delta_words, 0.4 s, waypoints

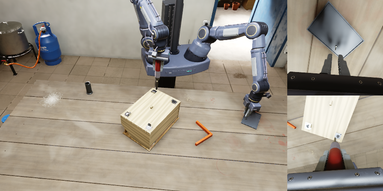R 90 703 1011, 0 100 1, -97 0 26, 31. L 661 974 911, -1 100 0, 8 0 -100, 15. Base. Camera 1033, 1 67 74, 100 -1 0

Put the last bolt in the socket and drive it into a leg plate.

R up 1 close 10 L right 3 down 12 cw 2 tipright 1 close 5
